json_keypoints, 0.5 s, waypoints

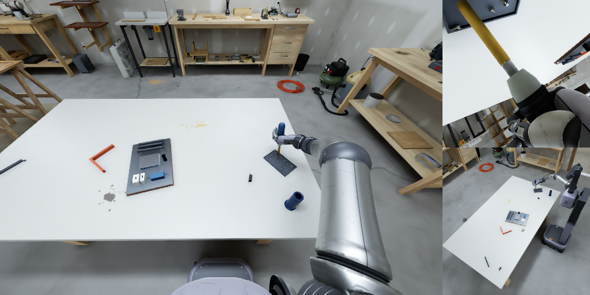R 690 -294 900, 99 4 -11, -8 92 -37, 0, tips 14 54 98, 17 60 104, 4 33 101, -10 48 102. Base. Head 0 50. Camera 129 -2 1435, 65 0 -76, 0 -100 0
{"arm": {"points": [570.4, -299.2, 912.8, 690.4, -303.1, 903.4, 688.7, -284.6, 895.9], "thumb": [13.6, 54.1, 98.4], "index": [17.2, 60.4, 104.4], "middle": [4.1, 32.6, 101.4], "ring": [-10.4, 47.6, 102.0]}, "base": [0.0, 0.0, 0.000], "head": [-0.001, 0.866]}

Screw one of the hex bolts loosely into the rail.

{"arm": {"points": [541.7, -304.9, 916.7, 648.1, -256.6, 888.0, 637.7, -245.3, 875.2], "thumb": [16.7, 71.1, 87.4], "index": [17.4, 54.7, 103.7], "middle": [5.2, 27.5, 98.8], "ring": [-10.4, 47.8, 101.9]}, "base": [-0.2, 0.0, 0.000]}
